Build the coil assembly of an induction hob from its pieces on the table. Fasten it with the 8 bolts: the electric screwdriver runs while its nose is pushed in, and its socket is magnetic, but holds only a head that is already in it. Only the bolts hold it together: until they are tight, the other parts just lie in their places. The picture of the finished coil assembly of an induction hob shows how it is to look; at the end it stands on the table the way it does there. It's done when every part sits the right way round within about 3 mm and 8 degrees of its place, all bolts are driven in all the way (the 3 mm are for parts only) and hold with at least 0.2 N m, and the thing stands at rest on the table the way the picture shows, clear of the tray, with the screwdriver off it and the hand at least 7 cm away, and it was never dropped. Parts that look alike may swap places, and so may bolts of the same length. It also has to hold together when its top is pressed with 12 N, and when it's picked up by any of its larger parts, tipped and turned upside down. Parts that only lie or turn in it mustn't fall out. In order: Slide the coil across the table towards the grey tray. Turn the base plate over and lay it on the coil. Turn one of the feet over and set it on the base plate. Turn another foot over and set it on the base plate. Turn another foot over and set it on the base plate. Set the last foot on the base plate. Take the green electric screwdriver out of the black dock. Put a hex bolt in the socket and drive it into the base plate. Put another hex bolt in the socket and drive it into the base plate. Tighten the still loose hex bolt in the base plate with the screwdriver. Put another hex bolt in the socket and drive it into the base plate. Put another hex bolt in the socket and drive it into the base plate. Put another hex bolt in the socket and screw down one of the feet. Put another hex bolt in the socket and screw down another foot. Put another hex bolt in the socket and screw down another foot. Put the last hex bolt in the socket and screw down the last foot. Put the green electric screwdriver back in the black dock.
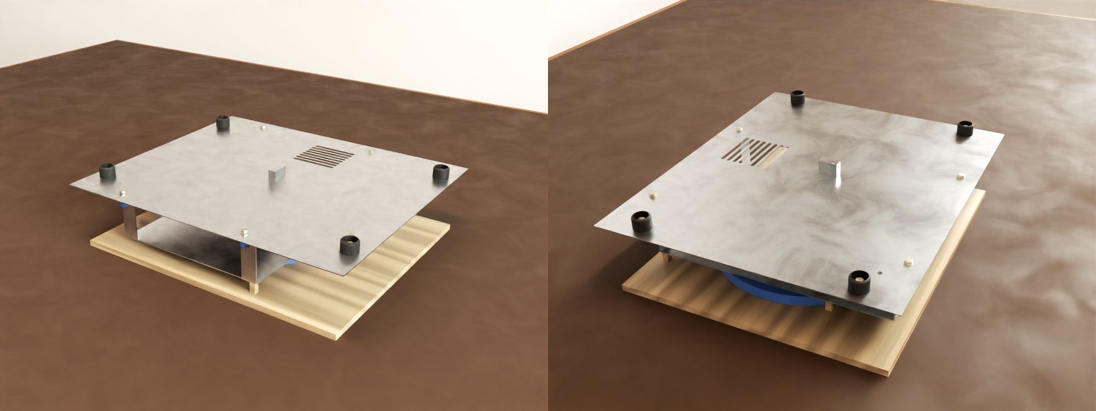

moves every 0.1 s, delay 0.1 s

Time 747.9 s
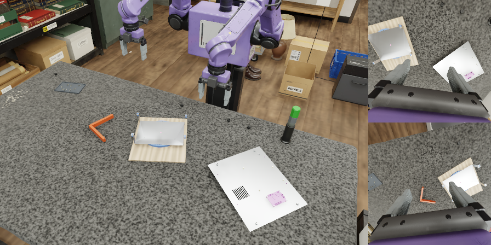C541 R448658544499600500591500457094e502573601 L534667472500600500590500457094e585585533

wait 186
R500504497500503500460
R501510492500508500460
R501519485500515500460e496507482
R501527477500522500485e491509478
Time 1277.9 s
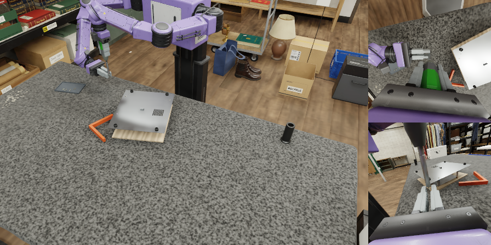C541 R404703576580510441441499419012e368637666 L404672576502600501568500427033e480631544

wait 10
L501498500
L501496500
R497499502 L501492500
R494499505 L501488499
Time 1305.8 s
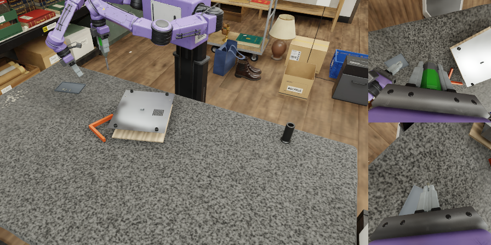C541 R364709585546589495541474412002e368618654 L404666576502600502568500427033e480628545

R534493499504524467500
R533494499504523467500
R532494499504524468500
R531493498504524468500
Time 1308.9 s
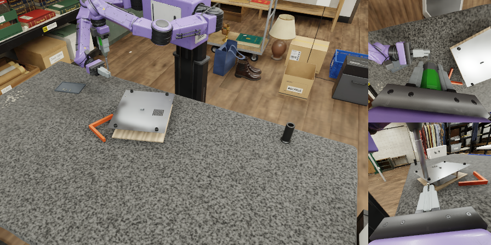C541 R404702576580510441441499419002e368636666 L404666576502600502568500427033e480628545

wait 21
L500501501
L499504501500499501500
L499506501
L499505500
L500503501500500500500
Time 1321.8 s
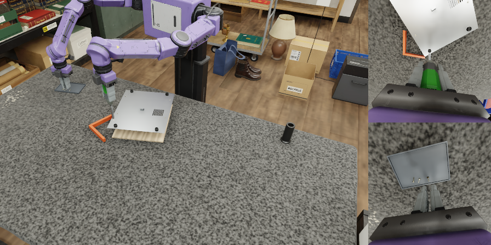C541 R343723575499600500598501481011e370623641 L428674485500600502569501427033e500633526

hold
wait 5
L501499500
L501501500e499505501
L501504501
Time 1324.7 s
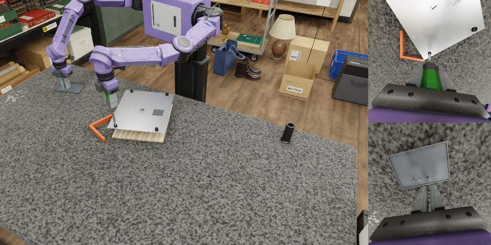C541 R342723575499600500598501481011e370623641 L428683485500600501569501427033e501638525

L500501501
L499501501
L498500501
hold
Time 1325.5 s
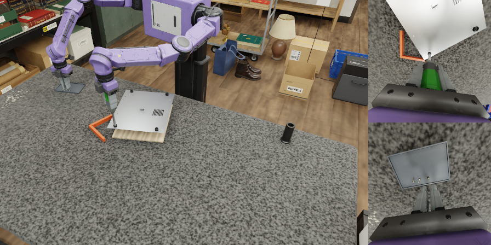C541 R343723575499600500598501481011e370623641 L428684485500600502569501428033e501638525

hold
L502499502
hold
L500499502
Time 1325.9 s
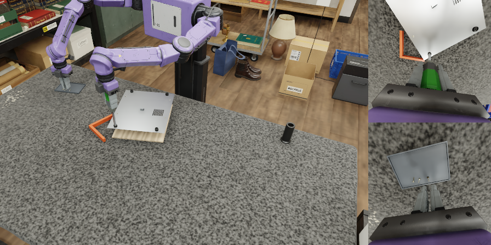C541 R343723575499600500598501481011e370623641 L428684485500600501569501428033e502639525

L499498501
hold
L499499500
L500499500
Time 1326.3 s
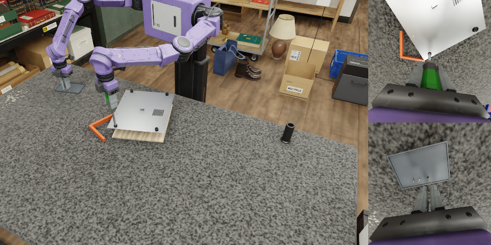C541 R342723575499600500598501481011e370623641 L428684485501600502569501427033e501639525

L501498500
hold
L501499499
L501500500
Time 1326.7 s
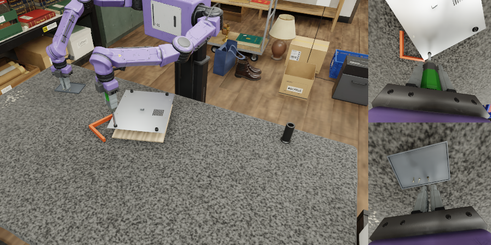C541 R343723575499600500598501481011e370623641 L428684485500600502569501427033e502639525

L501500501
L501501502
hold
L499501501
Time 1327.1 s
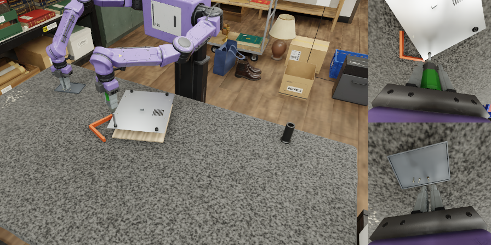C541 R343723575499600500598501481011e370623641 L428684486500600501569501427033e502639525

hold
L498502500
L498502499
L499502498
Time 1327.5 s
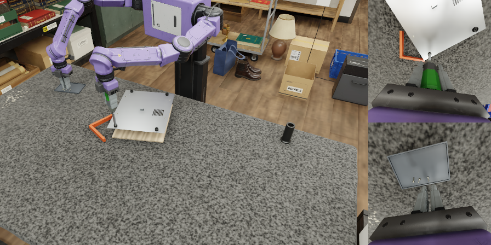C541 R343723575499600500598501481011e370623641 L428685486501600501569500427033e501639525

L501501497
L502501498
L503501499
L503502501
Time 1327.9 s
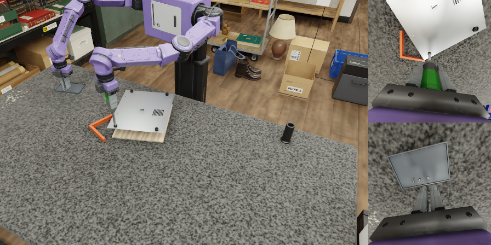C541 R343723575499600500598501481011e370623641 L428684485500600502569501427033e501638525

L503502502
L501502503
L499501503
L498501502
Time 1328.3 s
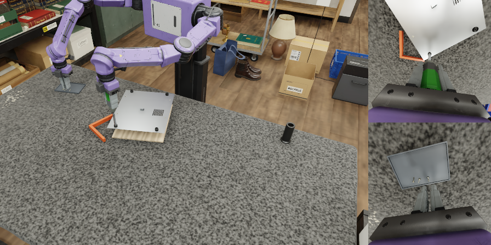C541 R343723575499600500598501481011e370623641 L429685485500600501569501427033e503639524

L497501500
L498501499
L499501498
L501501498
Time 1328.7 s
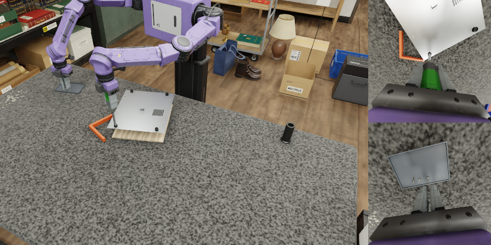C541 R343722575499600500598501481011e370623641 L428685485501600501569500428033e501638525

L502501499e502505500
L502501500
hold
L501501501
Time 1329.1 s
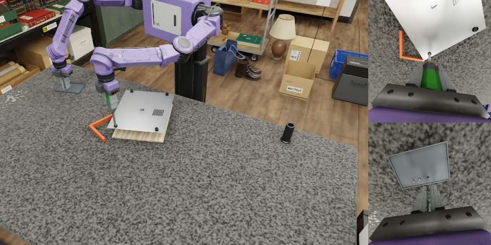C541 R342722575499600500598501481011e370622640 L429685485500600501569501427033e502639525

L500501501
hold
hold
hold
hold
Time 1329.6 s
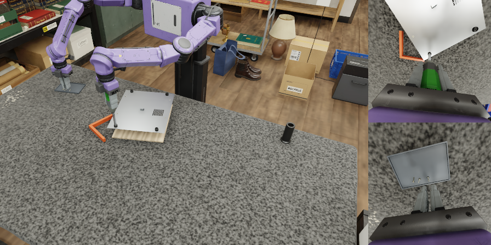C541 R343723575499600500598501481011e370622640 L429685485500600501569500427033e502639525

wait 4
L500502500
L500503501
hold
L500504501
L500503500
hold
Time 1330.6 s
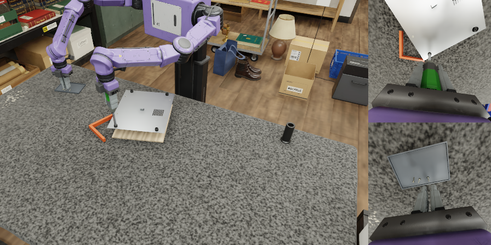C541 R343722575499600500598501481011e370622640 L429685486500600501569500427033e502640525

L500503500
hold
hold
L499503500
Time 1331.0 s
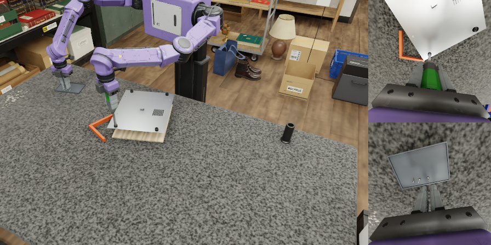C541 R343722575499600500598501481011e370622640 L429685485500600501569500427033e502640525

hold
L500503500
L500503500
hold
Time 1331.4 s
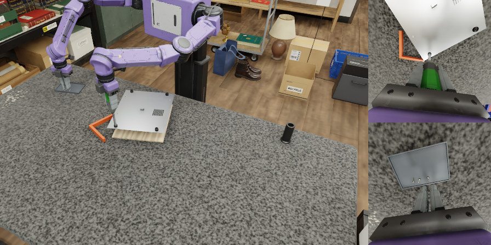C541 R343722575499600500598501481011e370622640 L429685485501600501569500428033e501639525

hold
L500503500
hold
hold
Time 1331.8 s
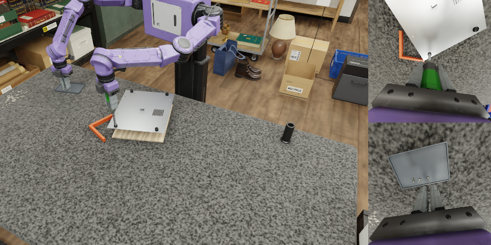C541 R343722575499600500598501481011e370622640 L429685485500600501569500428033e501640525

L500503500
hold
hold
L500503500
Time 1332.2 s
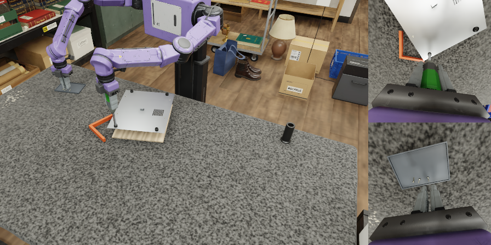C541 R343722575499600500598501481011e370622640 L429686485500600501569500428033e501640525

hold
hold
L500503500
hold
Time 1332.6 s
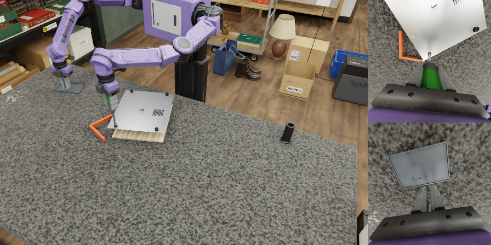C541 R343722575499600500598501481011e370622640 L429686485500600501569500428033e501640525

hold
L500503500
hold
L500504500
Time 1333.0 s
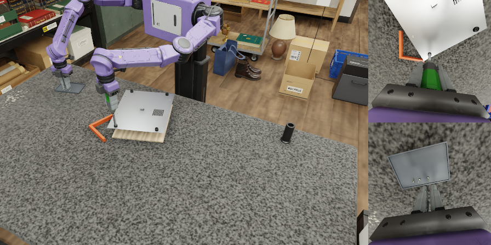C541 R343722575499600500598501481011e370622640 L429686485500600501569501428033e501640525

hold
hold
L500503499
hold
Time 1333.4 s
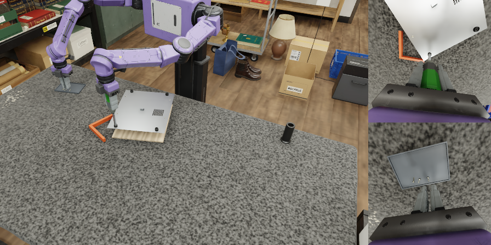C541 R343722575499600500598501481011e370622640 L429686485500600501569501427033e501640525

hold
hold
L500503500
hold
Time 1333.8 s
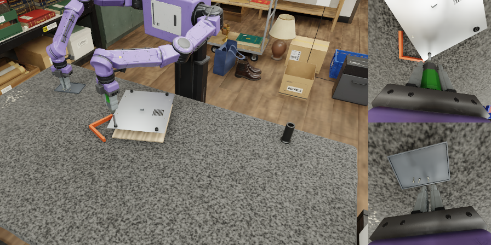C541 R343722575499600500598501481011e370622640 L429686485500600501569501427033e501640525

hold
hold
L500503500
hold
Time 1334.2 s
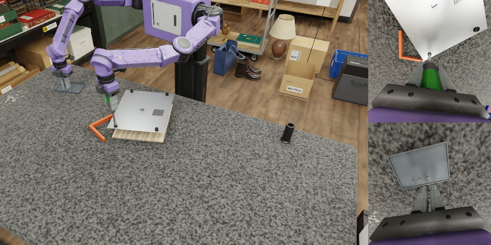C541 R343722575499600500598501481011e370622640 L429686485500600501569501428033e501640525

L499503500
hold
hold
L500503500
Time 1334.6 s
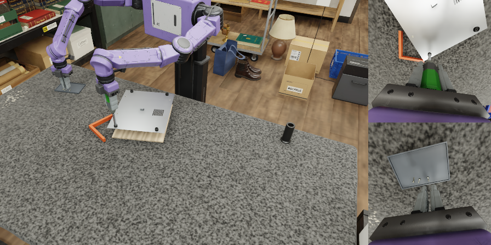C541 R343722575499600500598501481011e370622640 L428686485501600501569500428033e501640526

hold
hold
hold
hold
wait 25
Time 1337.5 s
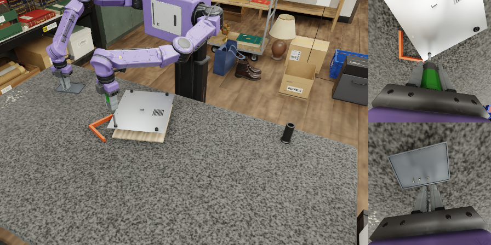C541 R343722575499600500598501481011e370622640 L429686485501600501569500427033e501640525

hold
hold
hold
hold
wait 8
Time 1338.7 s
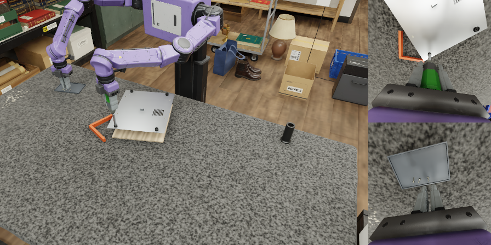C541 R343722575499600500598501481011e370622640 L429686485501600501569500427033e501640525

hold
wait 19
R501503503 L500499500
R502507508 L500494501
R502512514 L499487504
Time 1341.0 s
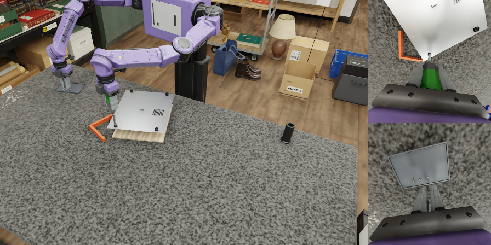C541 R343723575499600500598501481011e370622640 L429686485501600501569500427033e501640525

R502514518500501499500 L498480510
R503514516 L494476524
R502512512 L491480538e503502499
R502509505 L486486550
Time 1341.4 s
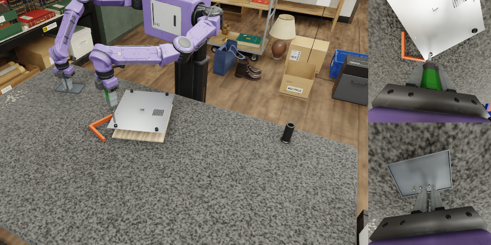C541 R343727580500600500598500481011e369623644 L428681488500600501569501428033e503638524

R501507501e500504500 L484491556
R501505500 L483492560
R500503501 L483490563
R500502501 L482487564e488494506
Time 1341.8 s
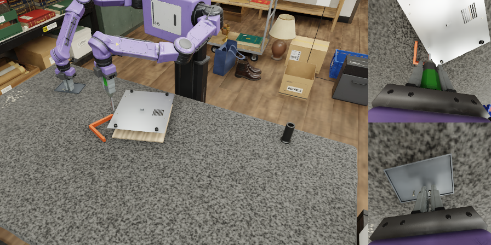C541 R344730582500600500598500481011e369625644 L423678506500600501569500427033e503640525

R500502501500500500496 L482488565
L482489564e481494511
R500500500500500500497 L481489563
L481488563e476491516
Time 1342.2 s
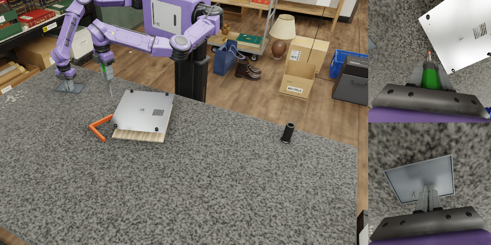C541 R344731582500600500598500481007e369625643 L417674529501600501569500427033e499638527

L481487563
L483489563
L485490560e476489521
R500500500 L487491554
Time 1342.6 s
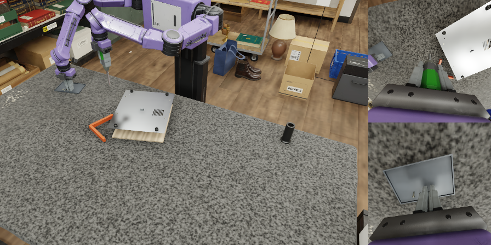C541 R344731582500600500598500481006e369625644 L411670551501600501569500428033e490634533

L488492547
R500497500 L490494537e484494518
R501493501 L492495528
R503491505 L495495518
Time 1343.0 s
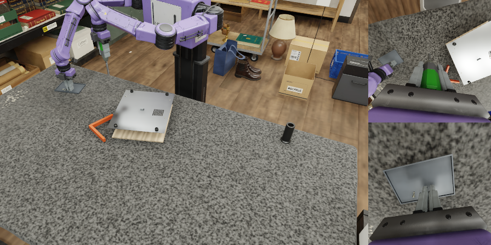C541 R344731582500600500598500481006e369625643 L406668568501600501569500427033e483630540

R506492511 L497496512
R507497514 L498496509
R506502514 L499497507
R504506510 L499498506
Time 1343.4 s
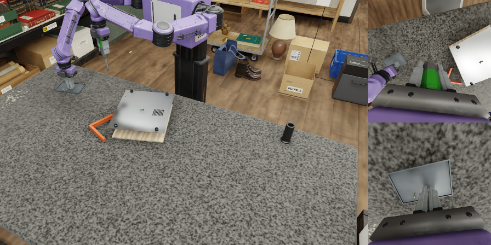C541 R345728585500600500598500481006e369622647 L405667573501600501569500427033e481629543

R502507505 L499498505
R501506501 L499498505
R500504500500500500506 L499498505
hold
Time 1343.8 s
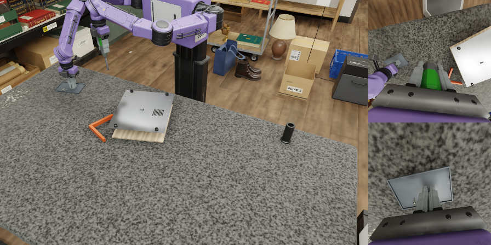C541 R346731587500600500598500481006e368622648 L404666575501600501569500428033e480629544

hold
hold
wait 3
R500499496499500501500
R499499492
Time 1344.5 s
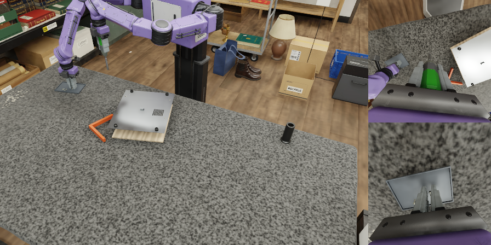C541 R346731587500600500598500481012e368623648 L404666576501600501569500427033e480629545

R498499489498500501500e501504496
R498499488498500500500
R498499490498500500500
R499498492
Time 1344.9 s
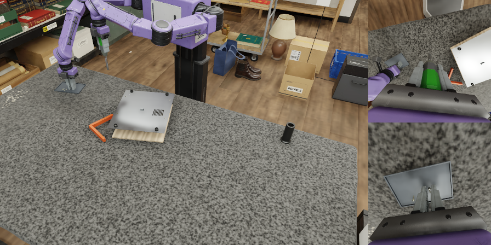C541 R345731584499600498598501480012e369624647 L404667576501600501569500427033e480629545

R500501496
R500502498499500500495 L501499501
hold
R500500500499500500497
